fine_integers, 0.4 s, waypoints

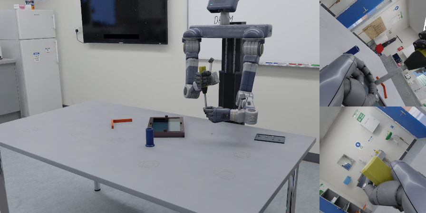R 547 162 341, 63 77 12, 76 -64 7, 0, tips 36 63 103, 20 35 71, 5 34 71, -9 29 68, -21 28 67. L 501 126 165, -23 -97 8, -97 23 3, 0, tips 17 -41 107, 19 -53 108, 7 -45 63, -10 -43 56, -22 -42 51. Base. Camera 1998 937 602, -78 -58 -24, -59 81 -2
54655,16194,34107,-15670,-8042,-18298,0,3608,6286,10348,1964,3542,7109,548,3390,7116,-893,2898,6797,-2058,2803,6657,50115,12570,16490,10006,-12288,10427,0,1716,-4106,10662,1888,-5294,10823,658,-4461,6270,-1018,-4332,5593,-2236,-4220,5084,0,0,0

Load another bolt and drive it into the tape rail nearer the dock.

54672,16200,33879,-15611,-7934,-18361,0,3392,7354,9602,2144,4444,5311,487,4492,5517,-1059,4203,5100,-2263,4018,4377,50315,12743,15908,9927,-12231,10472,0,2027,-5765,9527,2253,-3770,9764,655,-4464,6263,-1028,-4354,5592,-2117,-4142,5127,-3,-4,-1
